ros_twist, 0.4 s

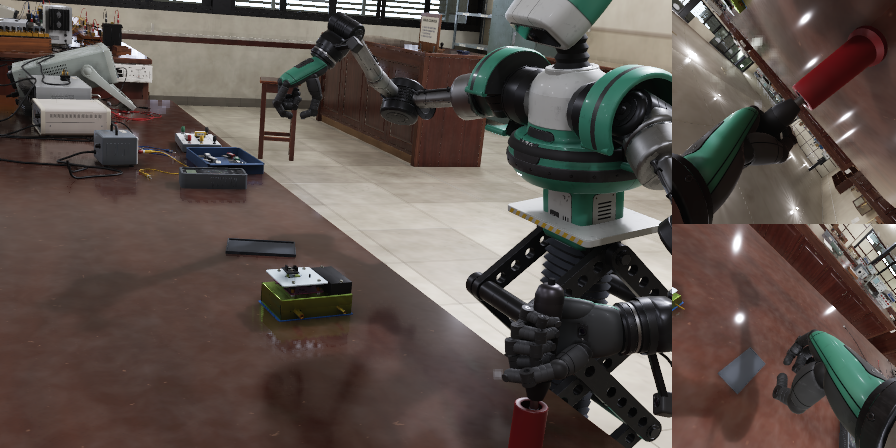R 517 -298 278, 0 0 -100, 100 0 0, 5, tips 18 32 107, 18 62 108, 7 43 75, -10 40 66, -21 39 59. L 585 677 162, 93 34 -11, -33 93 16, 0, tips 35 -64 103, 20 -39 66, 6 -38 67, -10 -33 62, -22 -32 59. Base. Camera 1105 1400 540, -37 -89 -26, -93 36 8

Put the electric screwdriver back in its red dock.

right_twist: {linear: {x: 0.000, y: 0.000, z: 0.000}, angular: {x: 0.00, y: 0.00, z: 0.00}}
right_gripper: {position: 0.006}
right_thumb: {thumb_x: 0.000, thumb_y: 0.000, thumb_z: 0.000}
right_index: {index_x: 0.000, index_y: 0.000, index_z: 0.000}
right_middle: {middle_x: 0.000, middle_y: 0.000, middle_z: 0.000}
right_ring: {ring_x: 0.000, ring_y: 0.000, ring_z: 0.000}
right_little: {little_x: 0.000, little_y: 0.000, little_z: 0.000}
left_twist: {linear: {x: 0.000, y: -0.001, z: -0.023}, angular: {x: 0.00, y: 0.00, z: 0.00}}
left_gripper: {position: 0.000}
left_thumb: {thumb_x: 0.000, thumb_y: 0.000, thumb_z: 0.000}
left_index: {index_x: 0.002, index_y: 0.000, index_z: 0.000}
left_middle: {middle_x: 0.000, middle_y: 0.000, middle_z: 0.000}
left_ring: {ring_x: 0.000, ring_y: 0.000, ring_z: 0.000}
left_little: {little_x: 0.000, little_y: 0.000, little_z: 0.000}
cmd_vel: {linear: {x: 0.000, y: 0.000}, angular: {z: 0.000}}
